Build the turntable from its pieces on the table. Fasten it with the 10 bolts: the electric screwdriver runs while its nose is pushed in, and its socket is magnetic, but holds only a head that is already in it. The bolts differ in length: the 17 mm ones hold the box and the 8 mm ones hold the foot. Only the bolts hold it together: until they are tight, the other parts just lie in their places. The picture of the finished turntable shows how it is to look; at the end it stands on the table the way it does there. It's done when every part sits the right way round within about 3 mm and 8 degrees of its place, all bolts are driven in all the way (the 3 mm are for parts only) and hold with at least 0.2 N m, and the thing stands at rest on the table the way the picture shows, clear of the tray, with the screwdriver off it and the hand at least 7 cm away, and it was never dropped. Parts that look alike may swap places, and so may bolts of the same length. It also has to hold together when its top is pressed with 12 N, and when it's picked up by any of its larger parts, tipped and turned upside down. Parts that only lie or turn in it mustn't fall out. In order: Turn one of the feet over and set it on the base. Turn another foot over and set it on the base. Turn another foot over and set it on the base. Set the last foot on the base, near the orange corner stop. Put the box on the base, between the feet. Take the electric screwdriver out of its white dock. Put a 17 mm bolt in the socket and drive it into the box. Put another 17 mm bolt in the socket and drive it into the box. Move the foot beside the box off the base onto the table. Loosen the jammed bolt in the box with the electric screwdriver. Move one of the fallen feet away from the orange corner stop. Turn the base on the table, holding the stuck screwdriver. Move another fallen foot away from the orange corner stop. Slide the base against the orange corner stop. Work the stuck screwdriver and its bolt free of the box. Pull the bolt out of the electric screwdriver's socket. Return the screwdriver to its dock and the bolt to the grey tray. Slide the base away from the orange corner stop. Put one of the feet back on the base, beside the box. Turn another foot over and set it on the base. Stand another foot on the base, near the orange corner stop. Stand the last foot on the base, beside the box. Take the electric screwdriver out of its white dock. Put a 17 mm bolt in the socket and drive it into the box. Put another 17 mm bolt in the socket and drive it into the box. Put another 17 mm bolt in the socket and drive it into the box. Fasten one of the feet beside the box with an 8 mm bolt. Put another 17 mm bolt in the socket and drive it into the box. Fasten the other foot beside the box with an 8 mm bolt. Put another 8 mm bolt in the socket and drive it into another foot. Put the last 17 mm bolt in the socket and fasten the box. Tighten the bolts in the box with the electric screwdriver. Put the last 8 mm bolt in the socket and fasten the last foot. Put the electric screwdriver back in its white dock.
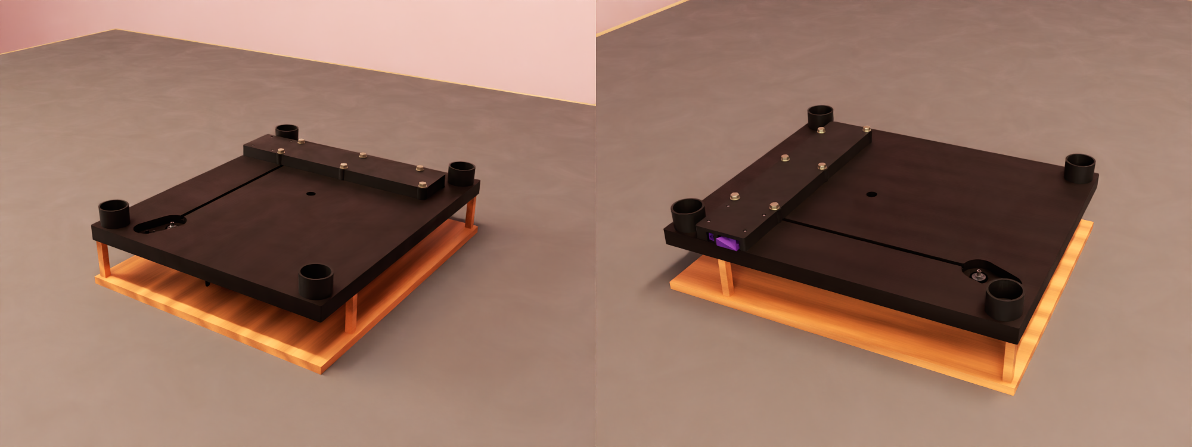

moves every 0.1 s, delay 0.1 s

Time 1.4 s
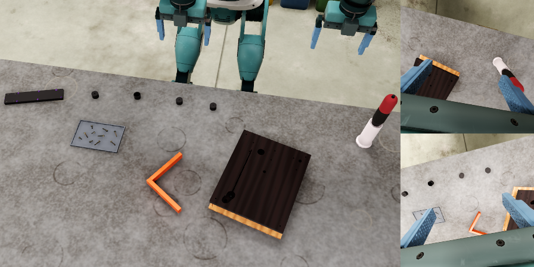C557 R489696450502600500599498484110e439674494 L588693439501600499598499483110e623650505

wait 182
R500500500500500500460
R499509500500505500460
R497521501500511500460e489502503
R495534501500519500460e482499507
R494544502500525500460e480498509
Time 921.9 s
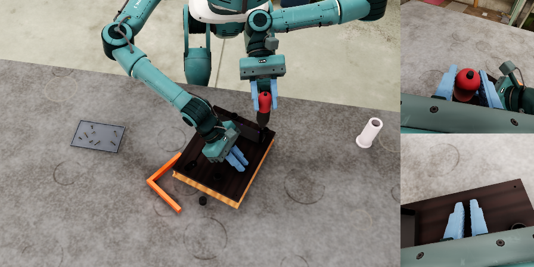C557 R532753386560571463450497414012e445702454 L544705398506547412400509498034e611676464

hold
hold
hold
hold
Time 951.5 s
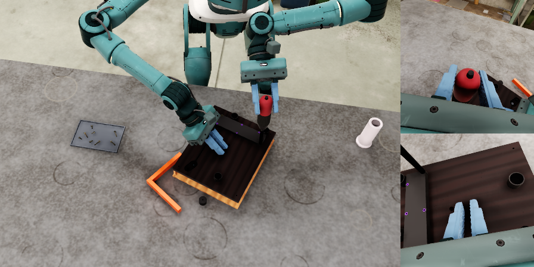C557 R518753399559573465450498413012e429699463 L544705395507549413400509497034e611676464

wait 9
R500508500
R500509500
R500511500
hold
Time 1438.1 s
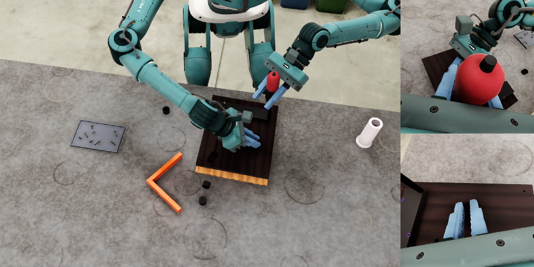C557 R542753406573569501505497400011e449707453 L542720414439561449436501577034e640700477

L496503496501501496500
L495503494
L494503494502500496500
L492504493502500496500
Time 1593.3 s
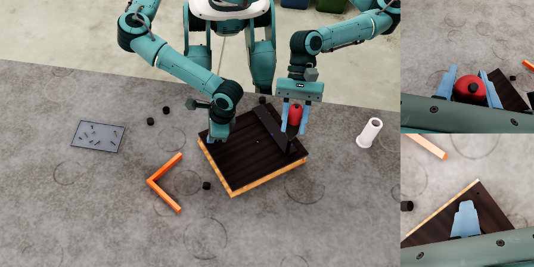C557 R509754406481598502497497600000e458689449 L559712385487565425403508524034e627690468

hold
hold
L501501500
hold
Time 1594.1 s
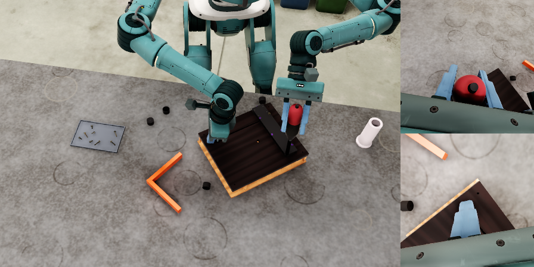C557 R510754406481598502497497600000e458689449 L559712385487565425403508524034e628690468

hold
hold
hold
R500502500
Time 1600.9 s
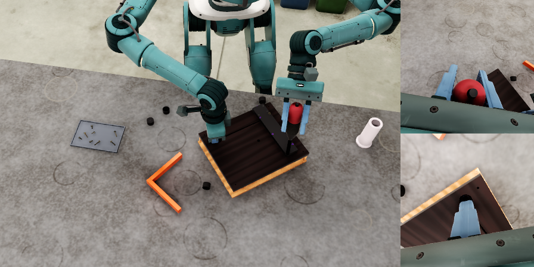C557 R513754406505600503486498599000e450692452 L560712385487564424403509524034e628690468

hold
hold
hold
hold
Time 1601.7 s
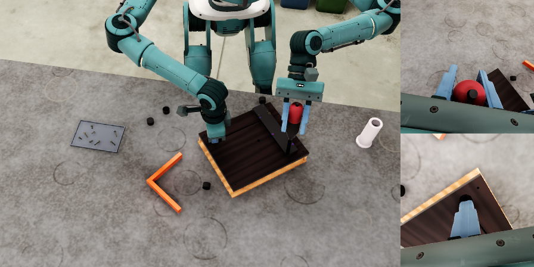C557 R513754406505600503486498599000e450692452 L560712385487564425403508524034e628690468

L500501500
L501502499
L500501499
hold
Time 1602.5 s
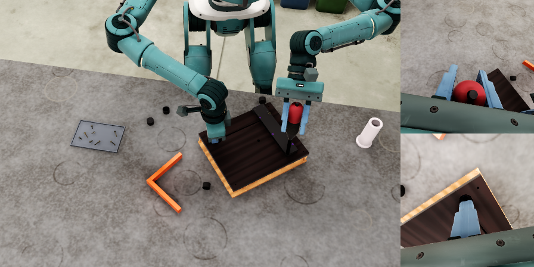C557 R513754406505600503486498599000e450692452 L560712385487564424403509524034e627690468

hold
hold
hold
hold
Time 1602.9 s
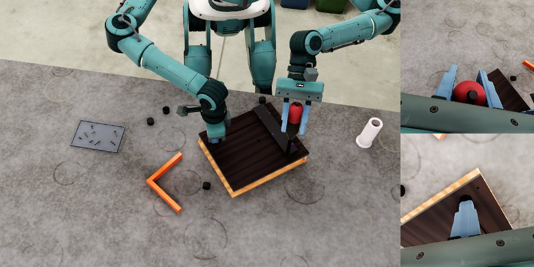C557 R513754406505600503486498599000e450692452 L560712385487564424403508524034e627690468

hold
hold
hold
hold
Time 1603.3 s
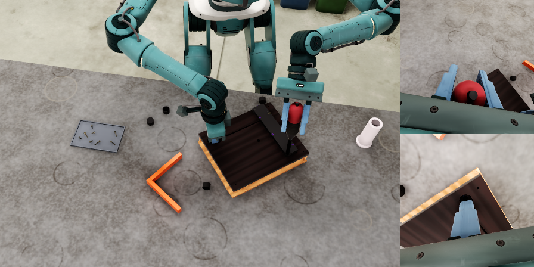C557 R513754406505600503486498599000e450692452 L560712385487564424403508524034e627690468

hold
hold
hold
hold
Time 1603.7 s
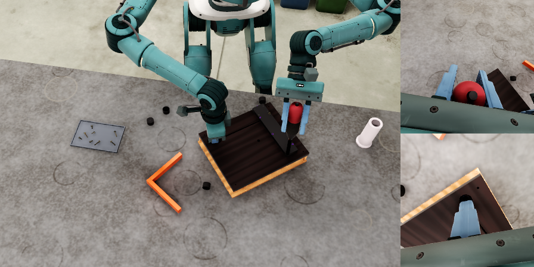C557 R513754406505600503486498599000e450692452 L560712385487564425403508524034e628690468

hold
hold
hold
hold
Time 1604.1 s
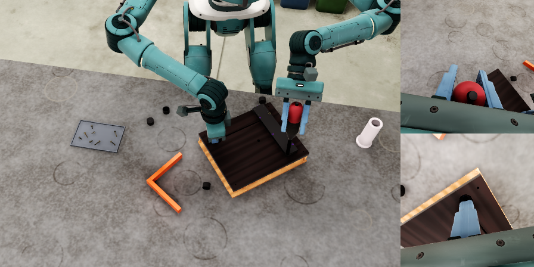C557 R513754406505600503486498599000e450692452 L559712385487564424403509524034e628690468

R500508501
R500505501
R500502501
R500498500500500500500
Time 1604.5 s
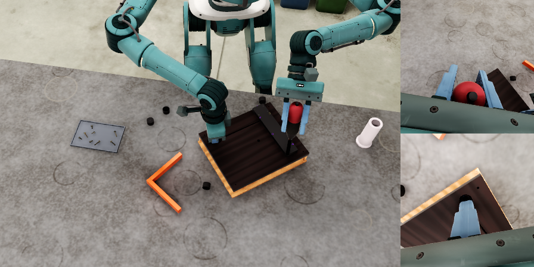C557 R513754406505600503486497599000e450692452 L560712385487564425403508524034e627690468

R500495501500500500540
R499494503500500501540
R498496505500500502540
R498498507500500503540
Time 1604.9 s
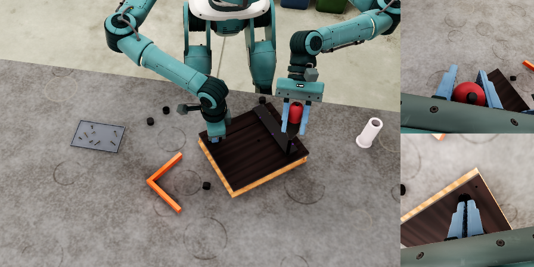C557 R513753407504600503486497599008e449691452 L560712385487564425403508524034e627690468

R497500509499500503500 L501502500
R497501510499499503500
R497501509500499503500
R498501508500500503500 L501501500
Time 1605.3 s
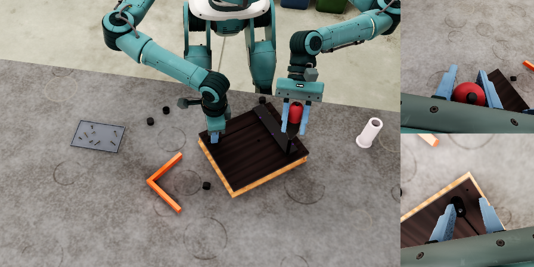C557 R511752411500600502485498599048e448690453 L560712385487564424403509524034e627690468

R499501507500500503500
R499501504
hold
hold
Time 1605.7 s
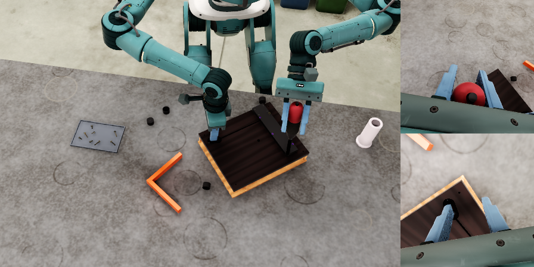C557 R511753414496600502485497599048e448689453 L560712385487564424403509524033e628690468

hold
hold
hold
hold
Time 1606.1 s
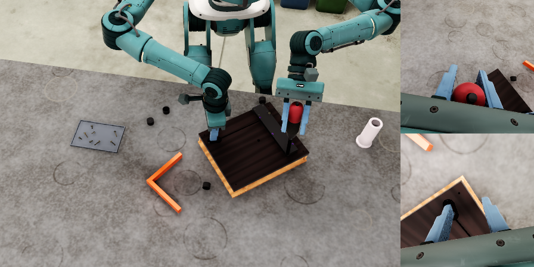C557 R511753414496600502485497599048e448689453 L560712385487564425403508524034e628690468

hold
L500502500
L500501500
hold
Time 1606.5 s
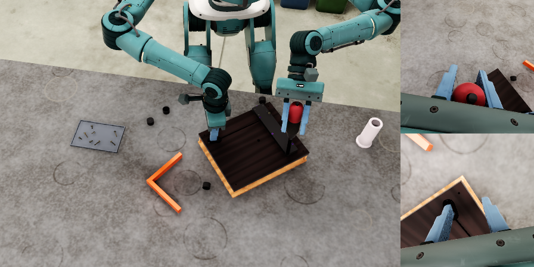C557 R511753414496600502485497599048e448689453 L559712385487564425403509524034e627690468

hold
hold
hold
L501501500
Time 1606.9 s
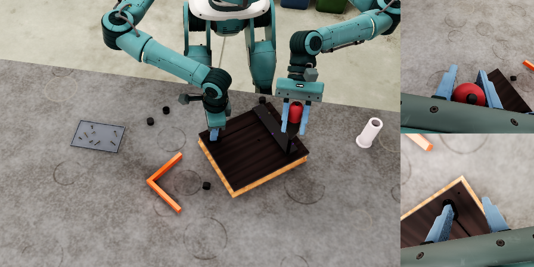C557 R511753414496600502485497599048e448689453 L559712385487564425403509524034e627690468

hold
hold
hold
L501502500
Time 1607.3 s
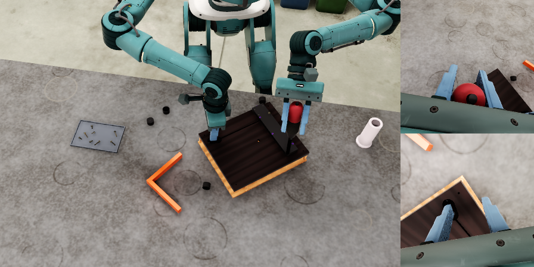C557 R511753414496600502485497599048e448689453 L560712385487564425403509524034e627690468

L500501500
hold
L500502500
L501501500
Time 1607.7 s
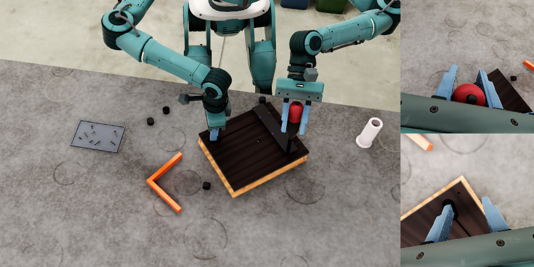C557 R511753414496600502485497599048e448689453 L559712385487564425403509524034e627690468

hold
hold
hold
hold
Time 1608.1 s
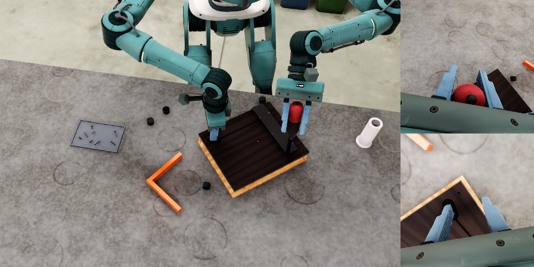C557 R511753414496600502485497599048e448689453 L560712385487564424403509524034e628690468

R500502500
R500504499499500501500 L500502500
R500505499 L500501500
R501505500500499500500
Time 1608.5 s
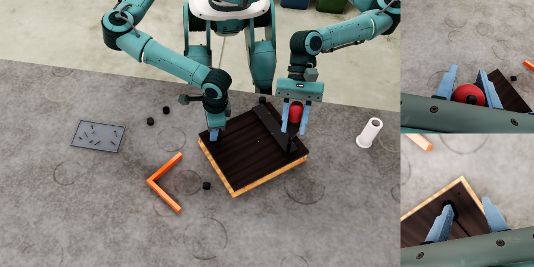C557 R511754413496600502486498599048e448690452 L559712385487564425403509524034e627690468

R500504500
R500504500
R500506500 L501502500
R500507500
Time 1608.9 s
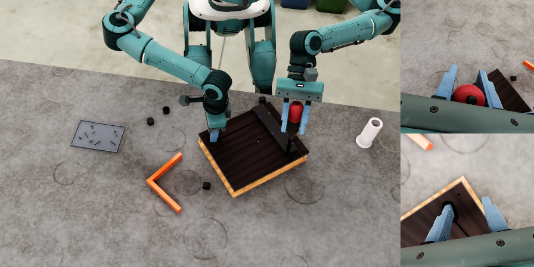C557 R511755414496600501485498599048e448690452 L559712385487564424403509524034e627690468

L500501500
hold
hold
R500507500
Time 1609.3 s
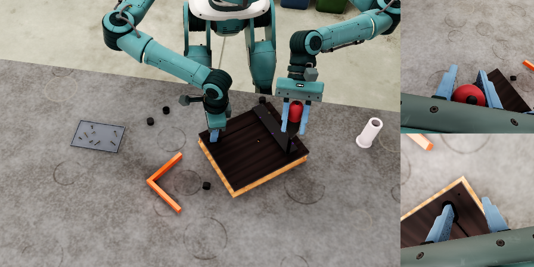C557 R511755413496600501485499599048e448690453 L559712385487565425403508524033e627690468

L501501499
hold
hold
hold
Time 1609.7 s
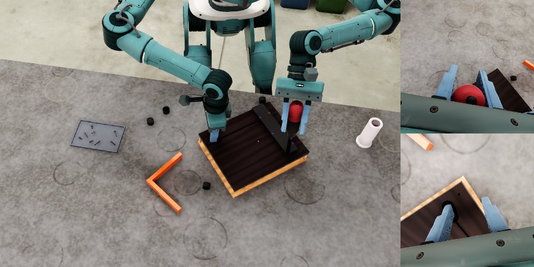C557 R511755413496600500485499599048e448690452 L560712385487564424403509524034e628690468

hold
hold
hold
hold
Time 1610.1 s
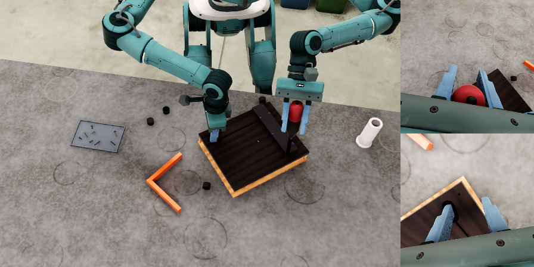C557 R511755413496600500485499599048e448690452 L560712385487564424403509524034e628690468

hold
hold
hold
hold
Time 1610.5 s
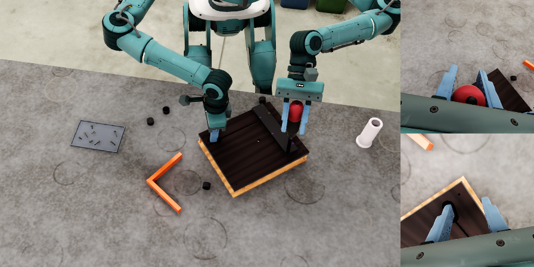C557 R511755413496600500485499599048e448690452 L560712385487564424403509524034e628690468

hold
hold
hold
hold
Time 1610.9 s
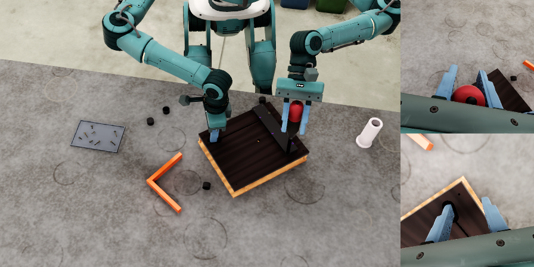C557 R511755413496600500485499599048e448690452 L560712385487564425403509524034e628690468

hold
hold
hold
hold
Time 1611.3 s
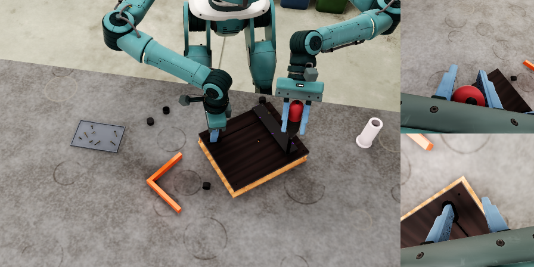C557 R511755413496600500485499599048e448690452 L560712385487564424403509524034e628690468

hold
hold
hold
hold
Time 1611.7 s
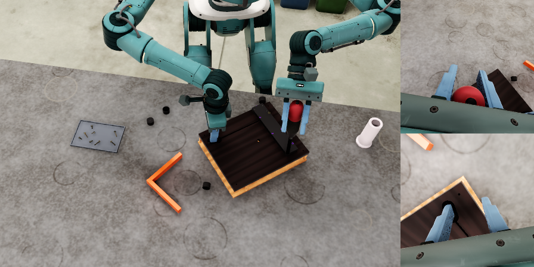C557 R511755413496600500485499599048e448690452 L560712385487564424403509524033e628690468

hold
hold
hold
hold
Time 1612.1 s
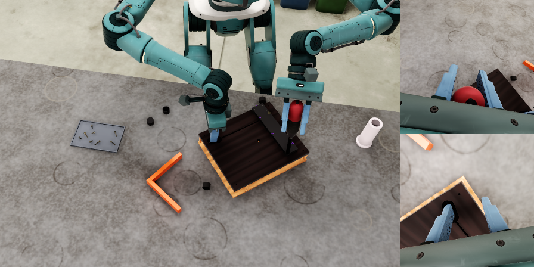C557 R511755413496600500485499599048e448690452 L560712385487564424403509524034e628690468

hold
L500502499
hold
hold
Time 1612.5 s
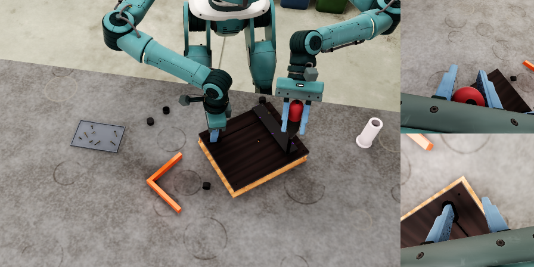C557 R511755413496600500485499599048e448690452 L560712385487564425403508524033e628690468

L501501500
hold
hold
hold
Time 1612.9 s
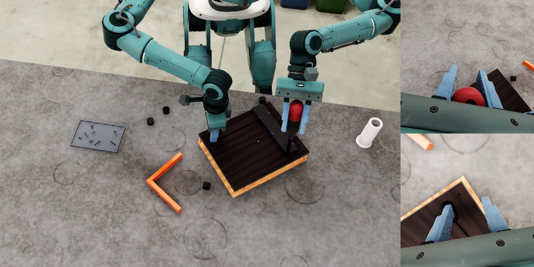C557 R511755413496600500485499599048e448690452 L560712385487564424403508524034e628690468

hold
hold
hold
hold
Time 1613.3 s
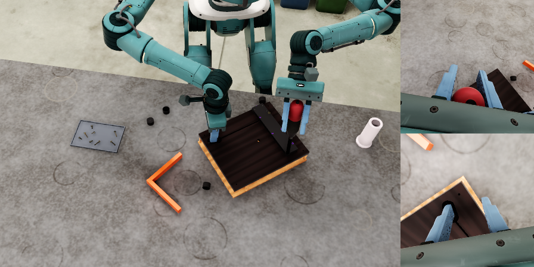C557 R511755413496600500485499599048e448690452 L560712385487564424403509524034e628690468

L500502499
hold
hold
hold
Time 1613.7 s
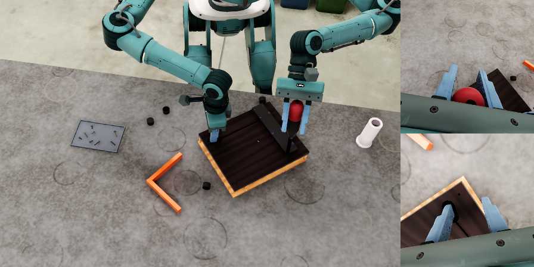C557 R511755413496600500485499599048e448690452 L560712385487564425403508524034e628690468

hold
hold
hold
hold
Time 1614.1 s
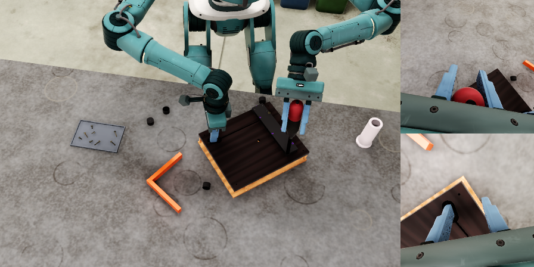C557 R511755413496600500485499599048e448690452 L560712385487564425403509524034e627690468

hold
hold
hold
hold
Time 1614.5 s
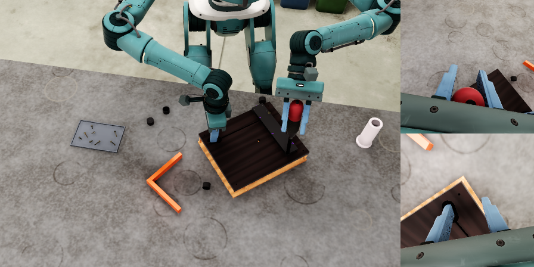C557 R511755413496600500485499599048e448690452 L560712385487564424403509524034e628690468

hold
hold
hold
hold
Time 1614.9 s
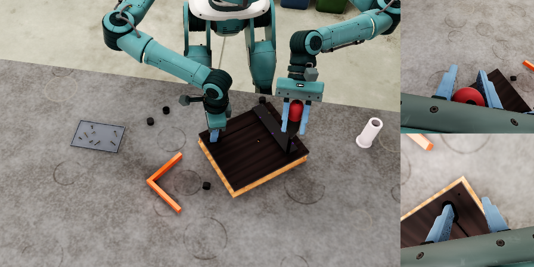C557 R511755413496600500485499599048e448690452 L560712385487564424403509524034e628690468

hold
hold
hold
hold
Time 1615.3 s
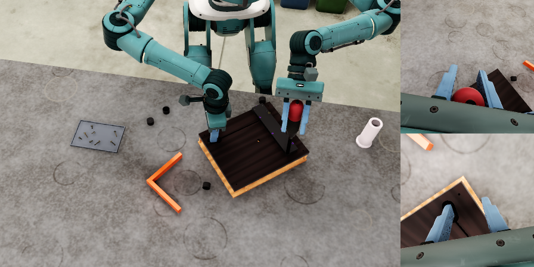C557 R511755413496600500485499599048e448690452 L560712385487564424403509524034e628690468

hold
hold
hold
hold
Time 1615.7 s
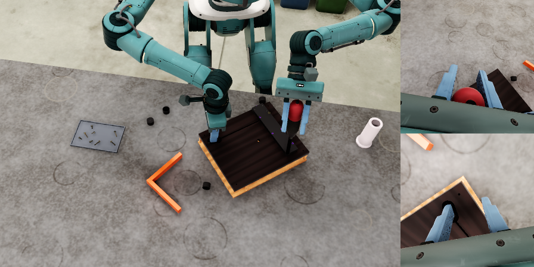C557 R511755413496600500485499599048e448690452 L560712385487564424403509524034e628690468

hold
hold
hold
hold
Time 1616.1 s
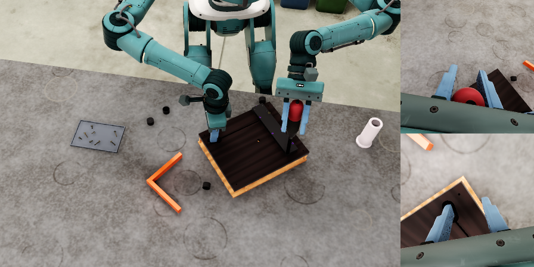C557 R511755413496600500485499599048e448690452 L560712385487564424403509524034e627690468

hold
hold
hold
hold
